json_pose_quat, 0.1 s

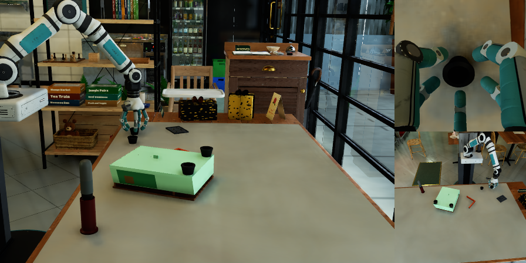R 538 301 36, 0 -1 -100, -33 95 0, 62, tips 0 -39 147, 37 -12 147, 23 32 147, -23 32 147, -37 -12 147. Base. Camera 858 -1695 573, -1 96 -27, 100 1 2
{"arm": {"position": [0.538, 0.301, 0.036], "rotation": [0.001, 0.165, -0.986, 0.002], "gripper": 0.062, "thumb": [0.000, -0.039, 0.147], "index": [0.037, -0.012, 0.147], "middle": [0.023, 0.032, 0.147], "ring": [-0.023, 0.032, 0.147], "little": [-0.037, -0.012, 0.147]}, "base": [0.000, 0.000, 0.000]}

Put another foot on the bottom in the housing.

{"arm": {"position": [0.538, 0.301, 0.021], "rotation": [0.000, 0.165, -0.986, 0.002], "gripper": 0.061, "thumb": [0.000, -0.038, 0.146], "ring": [-0.023, 0.031, 0.146], "little": [-0.037, -0.012, 0.146]}}
